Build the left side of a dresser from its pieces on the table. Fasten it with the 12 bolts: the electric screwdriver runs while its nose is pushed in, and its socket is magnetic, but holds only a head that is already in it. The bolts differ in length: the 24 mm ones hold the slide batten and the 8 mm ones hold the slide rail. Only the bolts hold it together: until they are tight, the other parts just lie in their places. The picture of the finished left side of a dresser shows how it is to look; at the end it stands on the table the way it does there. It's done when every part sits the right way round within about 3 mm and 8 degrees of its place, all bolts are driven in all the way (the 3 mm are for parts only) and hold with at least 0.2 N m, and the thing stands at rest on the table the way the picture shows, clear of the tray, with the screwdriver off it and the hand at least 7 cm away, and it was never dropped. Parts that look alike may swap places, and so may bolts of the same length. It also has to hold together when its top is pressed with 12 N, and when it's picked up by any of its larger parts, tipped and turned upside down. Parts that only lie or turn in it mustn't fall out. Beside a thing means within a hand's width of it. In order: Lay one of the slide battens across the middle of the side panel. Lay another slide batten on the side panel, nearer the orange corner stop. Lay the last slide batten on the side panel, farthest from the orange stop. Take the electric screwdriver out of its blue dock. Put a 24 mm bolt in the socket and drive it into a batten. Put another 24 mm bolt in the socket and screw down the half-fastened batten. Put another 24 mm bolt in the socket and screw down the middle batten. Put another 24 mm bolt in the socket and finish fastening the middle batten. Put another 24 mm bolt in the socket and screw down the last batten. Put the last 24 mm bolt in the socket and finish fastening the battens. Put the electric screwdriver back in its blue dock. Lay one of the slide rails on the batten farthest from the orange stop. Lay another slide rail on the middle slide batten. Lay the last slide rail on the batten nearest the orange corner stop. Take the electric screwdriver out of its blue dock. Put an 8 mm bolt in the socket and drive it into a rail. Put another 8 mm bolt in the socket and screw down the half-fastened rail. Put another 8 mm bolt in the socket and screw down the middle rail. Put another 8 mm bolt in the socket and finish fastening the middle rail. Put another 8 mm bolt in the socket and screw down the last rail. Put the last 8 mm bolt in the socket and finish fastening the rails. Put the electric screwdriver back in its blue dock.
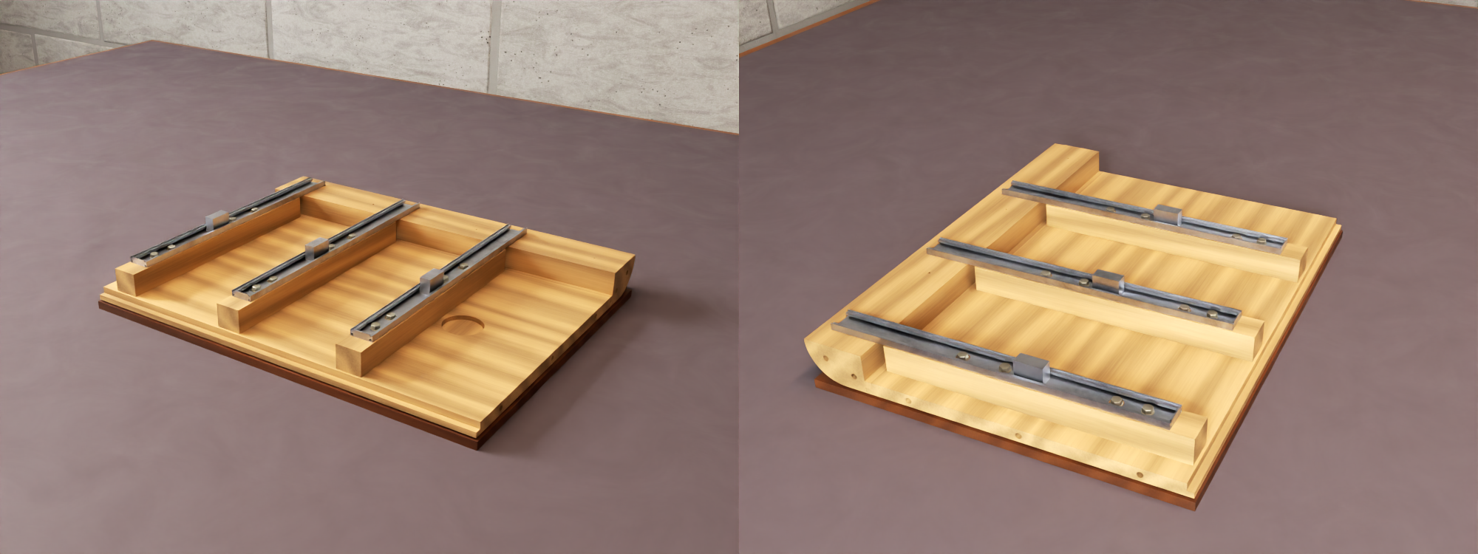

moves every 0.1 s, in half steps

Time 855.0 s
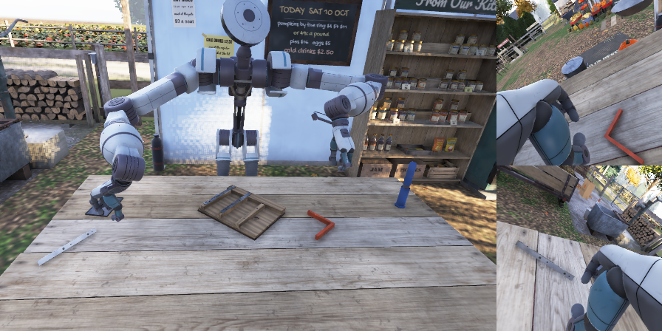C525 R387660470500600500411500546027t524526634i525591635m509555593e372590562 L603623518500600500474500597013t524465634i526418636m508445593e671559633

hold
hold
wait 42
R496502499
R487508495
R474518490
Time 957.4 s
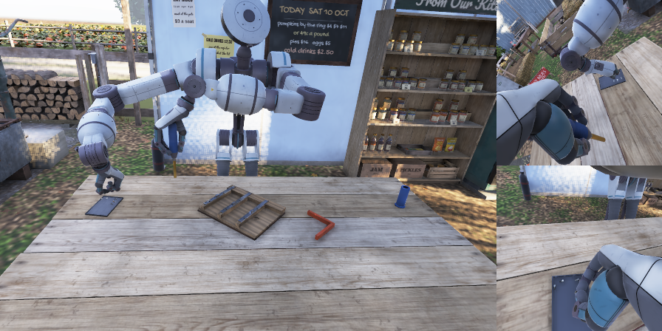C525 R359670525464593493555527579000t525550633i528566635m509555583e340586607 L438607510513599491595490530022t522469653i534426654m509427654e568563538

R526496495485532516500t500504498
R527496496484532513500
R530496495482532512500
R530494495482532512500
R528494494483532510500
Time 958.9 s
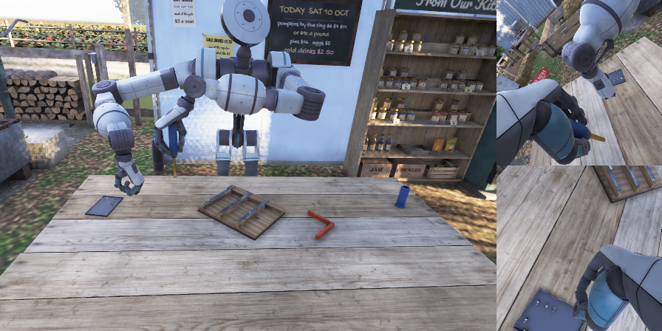C525 R378665522441581502581559492000t524550633i528566635m509555583e336582614 L438607510513599491595490530022t522469653i534426654m509427654e568563538

R526492495481534493500
R526488495482534491500
R524490494483534489500
R524490493482532486500
R524492494482532486500
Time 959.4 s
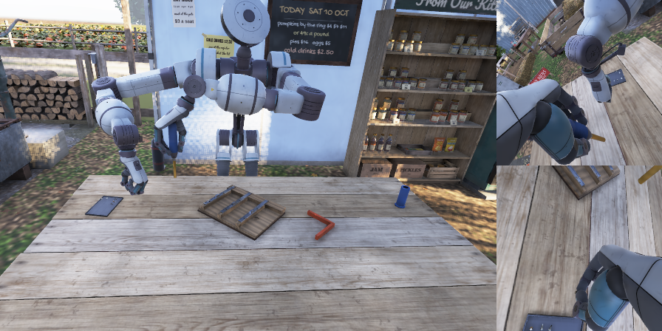C525 R386663520450586507576548456000t524550633i528566635m509555583e334578618 L438607510513599491595490530022t522469653i534426654m509427654e568563538

R523492496483532484500
R521490496483532483500
R523490496484532481500
R523490496486532481500
R525492497487530478500
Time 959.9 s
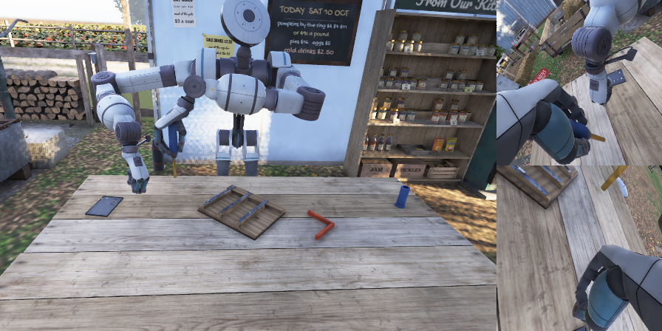C525 R392661519463593507566531432000t524550633i528566635m509555583e332573623 L438607510513599491595490530022t522469653i534426654m509427654e568563538

R523492496486528475500
R520494497486528475500
R522492498489528474500
R522490498490528472500
R521490496490526472500
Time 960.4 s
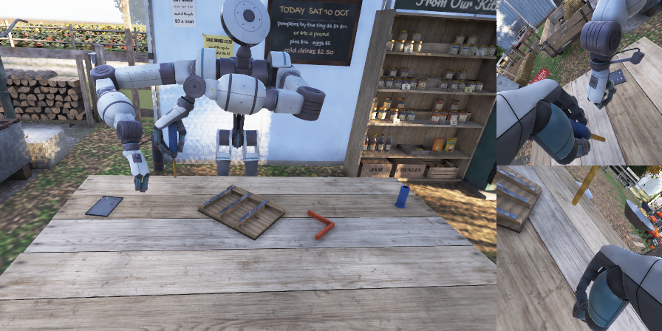C525 R399659518486599504551511414000t524550633i528566635m509555583e330566627 L438607510513599491595490530022t522469653i534426654m509427654e568563538

R520494497490524470500
R522494498491524468500 Lt500475493
R520494497494524467500
R520494497494522465500
R519496497494520465500 Lt501475493
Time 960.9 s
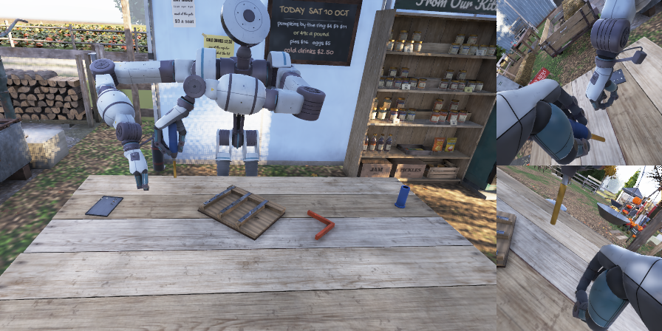C525 R407657517516599497529493405000t524550633i528566635m509555583e330560629 L438607510513599491595490530022t521469653i534426654m509427654e568563538

R517494496496520466500
R519494497497518464500
R519494497497518464500
R521496496500516463500
R521498496502514462500
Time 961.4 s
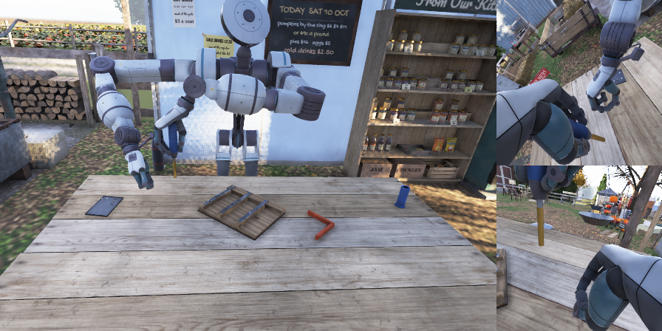C525 R412655516542590491511485402000t524550633i528566635m509555583e329558630 L438607510513599491595490530022t521469653i534426654m509427654e568563538

R521498496502512462500
R517498496501510470500
R512498498501506481500
R507500499501504487500
R504500500501504487500
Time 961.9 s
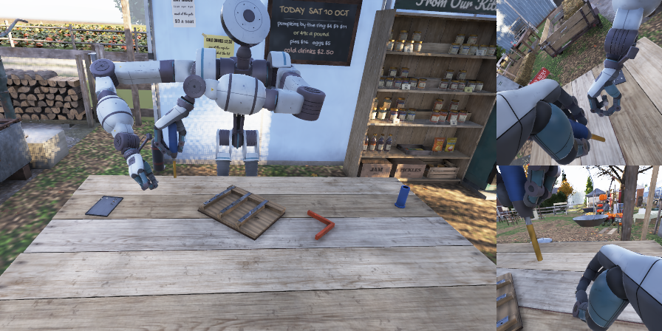C525 R417654515563577488499486401000t524550633i528566635m509555583e329561630 L438607510513599491595490530022t521469653i534426654m509427654e568563538

R504500500501504487500
R505500498503504488500
R509500499502504484500 Lt502475493
R514498497504506474500e501526503
R519498497505508465500
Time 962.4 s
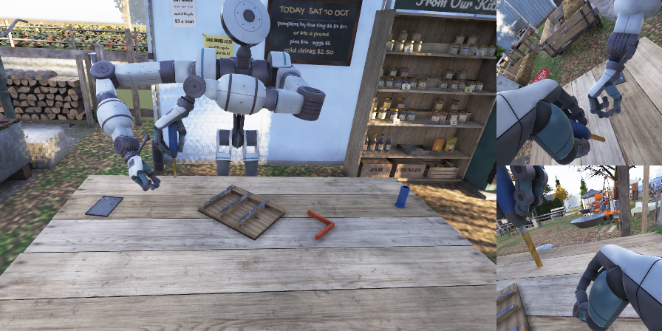C525 R420653514573567487493489401000t524550633i528566635m509555583e330564630 L438607510513599491595490530022t521469653i534426654m509427654e568563538

R522498498507508460500
R522494494507506460500
R524500494509502461500 Li497514494
R523502492511502461500
R522502494513502462500
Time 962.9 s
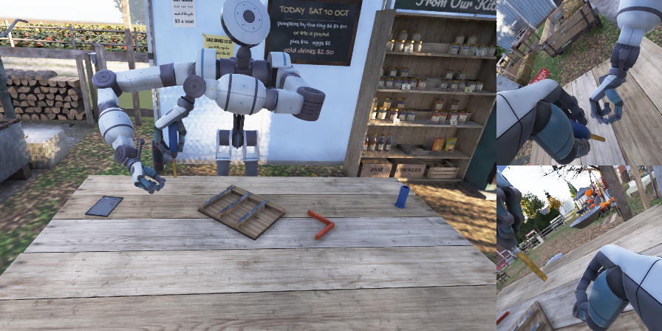C525 R426652513591539488487501401000t524550633i528566635m509555583e331574629 L438607510513599491595490530022t521469653i534426654m509427654e568564538

R522500494513500462500 Lm499513494
R523500496513500462500 Li497514495
R523498496512500464500
R523496496511500468500
R528490494508500475500
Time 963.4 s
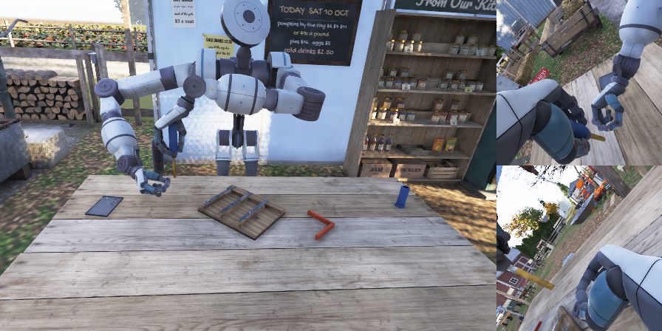C525 R433650512599510491490517402000t524550633i528566635m509555583e334584626 L438607510513599491595490530022t521469653i534426654m509427654e568564538

R537478493503500486500
R539472494500500494500
R529476497
R517488500
R508494501 L500498500
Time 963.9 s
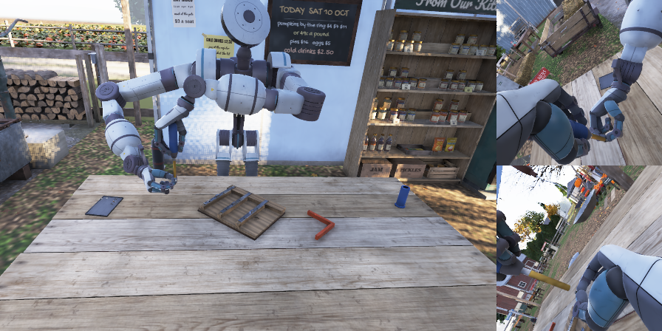C525 R440645511600503491491519402000t524550633i528566635m509555583e335587625 L438607510513599491595490530022t521469653i534426654m509427654e568564538

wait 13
Lt501475493
hold
hold
hold
hold
hold
hold
L502498501
L504502501
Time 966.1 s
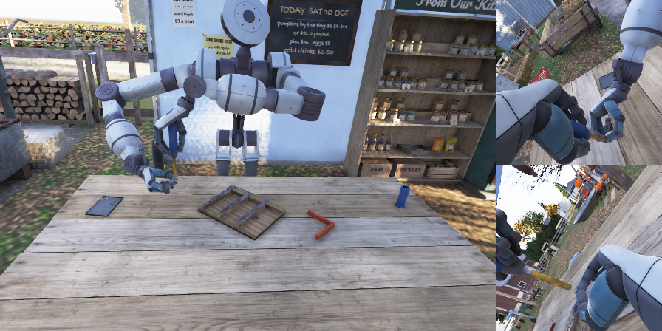C525 R441645511600503491491519402000t524550633i528566635m509555583e335588625 L438607510513599491595490530022t521469653i534426654m509427654e568564538

L506504502
L505508504
L503508503
R500498500 L502508501
L500506500
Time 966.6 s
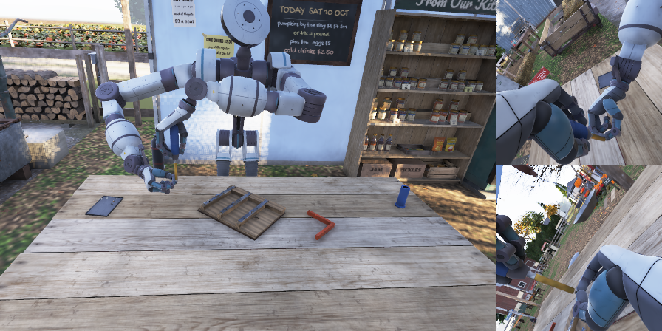C525 R441645511600503491491519402000t524550633i528566635m509555583e335587625 L439609511513599491595490530022t521469653i534426654m509427654e569565538

L500504500
L499504502
L499504502
L499504502
hold
